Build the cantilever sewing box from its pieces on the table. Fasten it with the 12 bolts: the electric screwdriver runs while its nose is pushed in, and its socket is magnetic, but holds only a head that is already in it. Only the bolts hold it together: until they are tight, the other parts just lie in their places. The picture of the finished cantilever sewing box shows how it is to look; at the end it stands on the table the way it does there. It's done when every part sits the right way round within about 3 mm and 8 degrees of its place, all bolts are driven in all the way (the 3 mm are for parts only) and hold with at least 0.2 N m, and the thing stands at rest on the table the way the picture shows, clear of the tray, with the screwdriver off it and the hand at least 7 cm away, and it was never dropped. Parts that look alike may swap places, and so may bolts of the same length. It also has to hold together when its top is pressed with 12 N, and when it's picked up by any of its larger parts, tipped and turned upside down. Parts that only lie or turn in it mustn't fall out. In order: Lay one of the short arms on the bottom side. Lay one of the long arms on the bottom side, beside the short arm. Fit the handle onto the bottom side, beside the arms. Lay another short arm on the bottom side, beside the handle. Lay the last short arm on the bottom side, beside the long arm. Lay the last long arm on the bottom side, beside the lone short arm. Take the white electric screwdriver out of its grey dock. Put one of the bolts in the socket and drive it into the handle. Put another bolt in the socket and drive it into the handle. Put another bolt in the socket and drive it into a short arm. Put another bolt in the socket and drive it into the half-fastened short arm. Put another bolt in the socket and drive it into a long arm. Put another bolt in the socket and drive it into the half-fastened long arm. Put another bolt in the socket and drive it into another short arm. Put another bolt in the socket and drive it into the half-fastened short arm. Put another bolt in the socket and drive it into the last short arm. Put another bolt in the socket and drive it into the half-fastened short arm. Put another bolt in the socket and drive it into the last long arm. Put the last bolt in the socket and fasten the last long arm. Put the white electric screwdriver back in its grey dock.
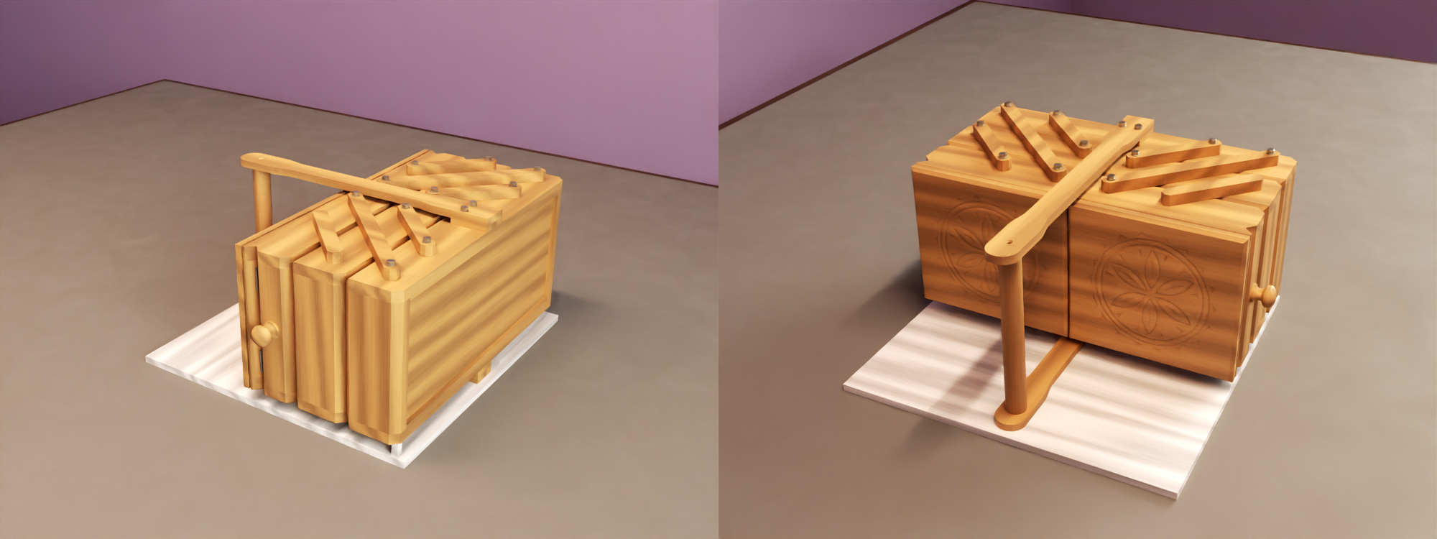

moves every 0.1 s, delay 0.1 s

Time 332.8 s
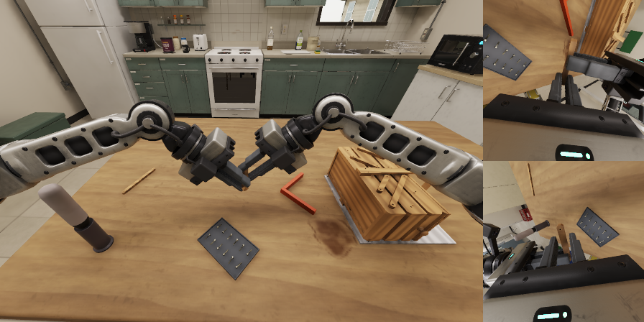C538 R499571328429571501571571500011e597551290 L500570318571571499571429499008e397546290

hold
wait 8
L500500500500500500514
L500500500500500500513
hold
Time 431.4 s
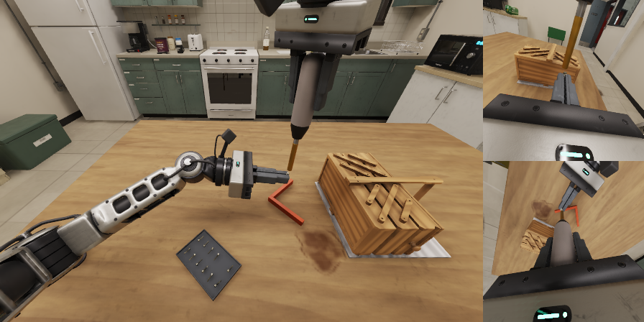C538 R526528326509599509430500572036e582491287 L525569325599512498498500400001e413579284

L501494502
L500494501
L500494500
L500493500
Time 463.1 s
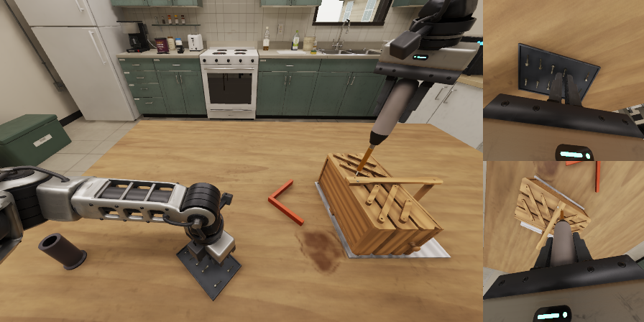C538 R576540339509599509430500572035e608504275 L481618300500600500579500439007e409555296

R500503499 L501504502
R500502499 L500504501
R500501500 L500504500
R499501500 L500503500
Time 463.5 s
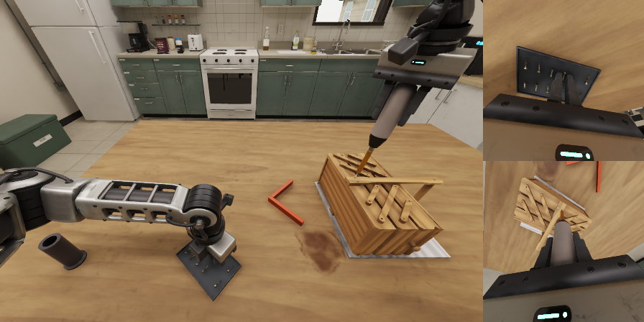C538 R576542339509599509431500572035e609505275 L481620300500600500579500438007e409556296

R499500500 L500503500
R500500500
R500500499 L499500499500500500493
R500501499
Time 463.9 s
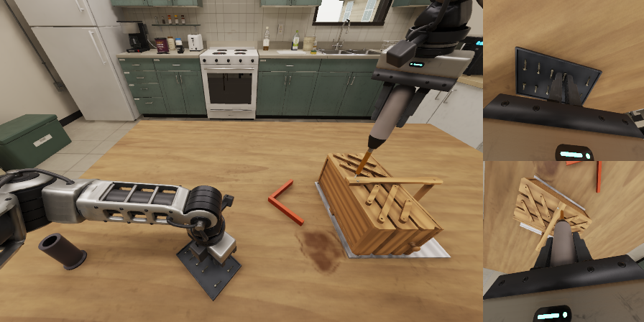C538 R576542339509599509430500572035e609505275 L481621300500600500579500438002e409556296

R500501500 L500500500
R500501500
hold
hold
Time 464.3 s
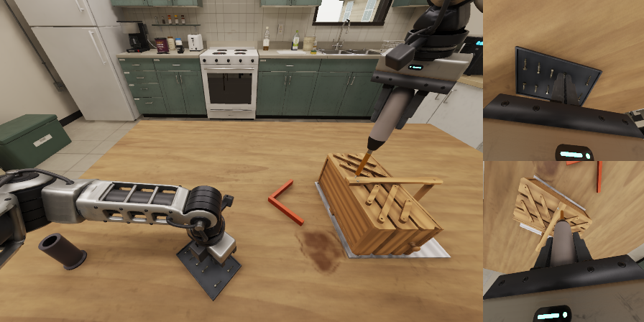C538 R576543339509599509430500572035e609505274 L481621300500600500579500438001e410556296

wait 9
R499500500 L500499500
R500502500 L500497500
R500504499 L501493500500501499500
R500504499 L503489501500502497500
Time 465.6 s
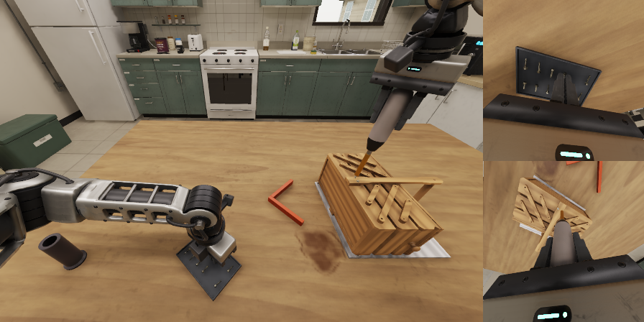C538 R576544339509599509431500572035e609506274 L481619300500600500579500438001e409556296

R500504500 L508483504500504493500
R500504500 L514479507501507488500
L521476510502511482500
L526474512503514477500
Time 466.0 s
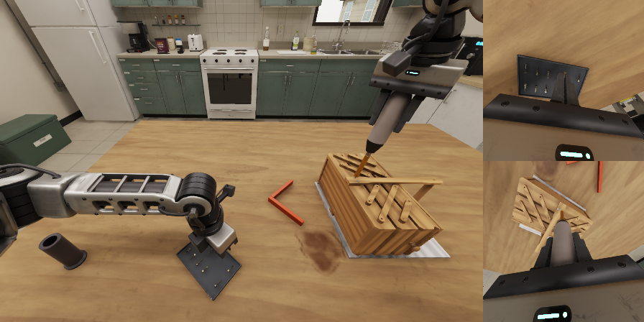C538 R576545339509599509430500572035e609506275 L487611303517599501571488430001e406553295

L529472514504516473500
L530472515506517471500
L531471517508516471500
L531471517510515471500
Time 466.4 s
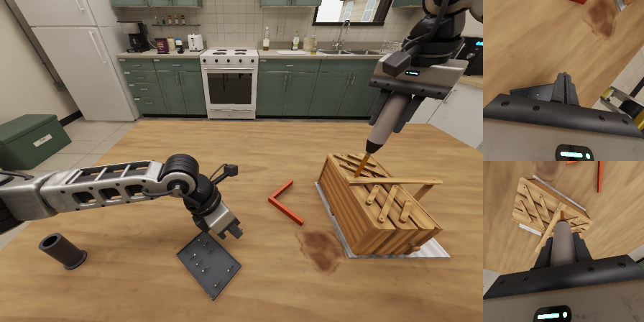C538 R576545339509599509430500572035e609506275 L500599310555584500543472414001e400555290

L530470516511513471500
R500503500 L529469516512512471500
L529469516514511472500
R500504500 L529469516515510472500
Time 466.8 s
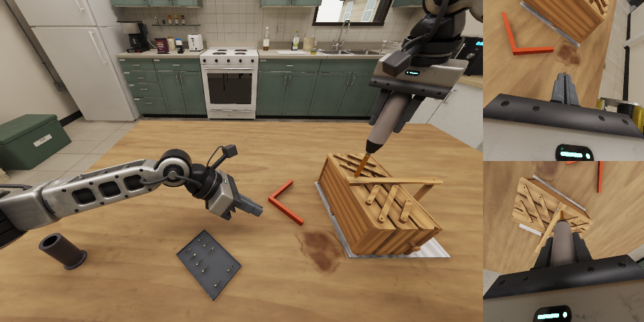C538 R576545339509599509431500572035e609506275 L512586317584554499515476404001e400562287

L527469516515508472500
L524471515515506474500
L519476512513503479500
L515482509510502484500
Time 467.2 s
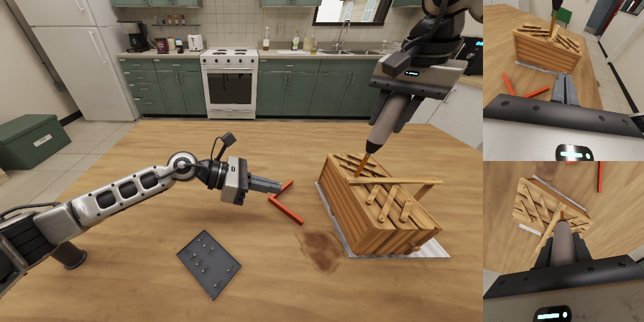C538 R576545339509599509430500572035e609506275 L522574323598521499501494400001e408574285

R501504500 L509490505506501490500
L504495502503501495500
hold
hold
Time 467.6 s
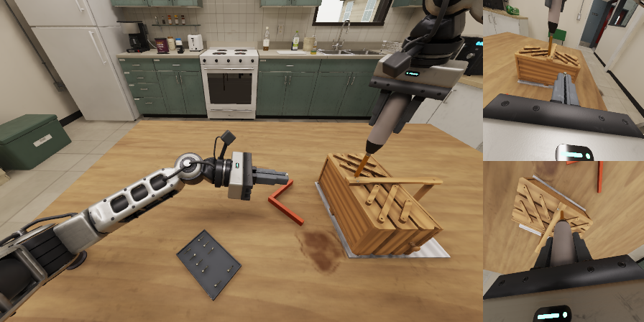C538 R576545339509599509430500572035e610506274 L524570324599511499499500400001e412578284

hold
R500504500
L501500500
hold
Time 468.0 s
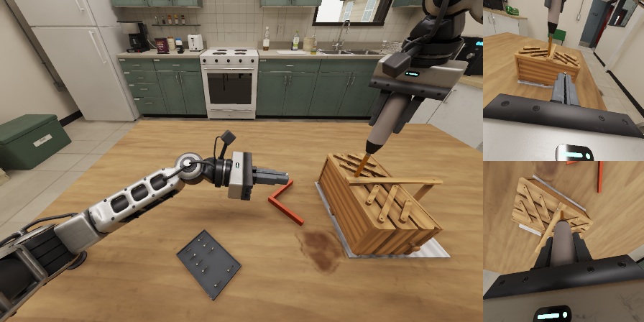C538 R576545339509599509430500572035e610506275 L525571324599512499499500400001e412578284

hold
hold
R500504500
hold
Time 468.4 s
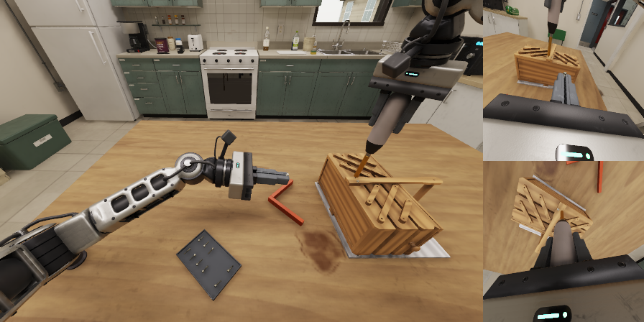C538 R576545339509599509430500572035e610506275 L525570324599512499499500400001e412578284

hold
R500504500
hold
hold
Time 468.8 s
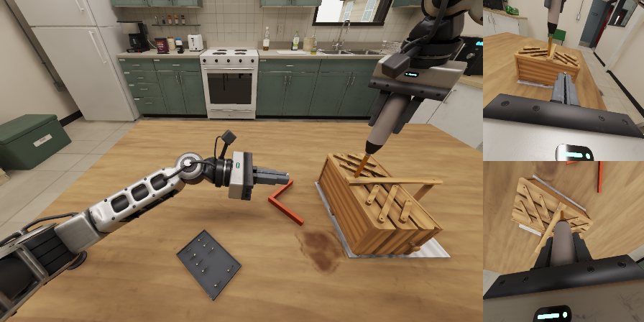C538 R576545339509599509430500572035e610506275 L525570324599512499499500400001e412578284

hold
R500504500
hold
hold
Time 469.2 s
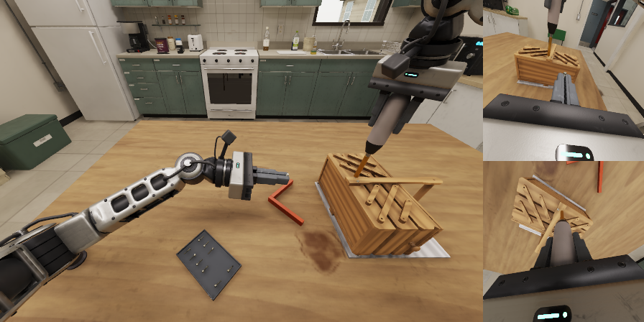C538 R576546339510599509430500572035e610506275 L525570324599512499499500400001e412578284

hold
R500504500
hold
hold
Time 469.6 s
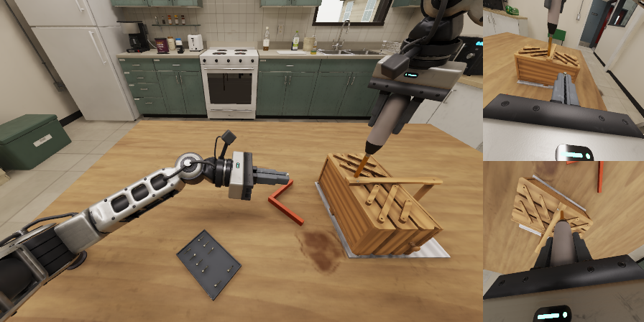C538 R576546339510599509430500572035e610506275 L525570324599512499499500400001e412578284

hold
R500504500
hold
hold
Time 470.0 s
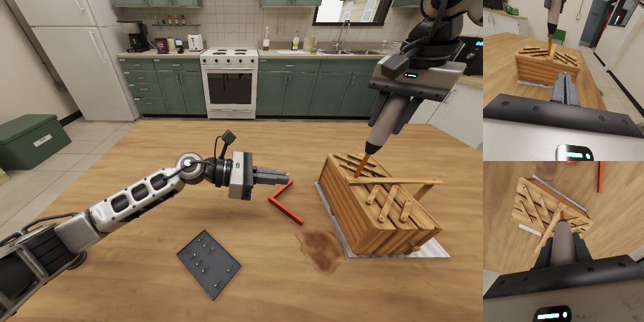C538 R576546339510599509430500572035e610507275 L525570324599512499499500400001e412578284

R500504500
hold
hold
R500504500
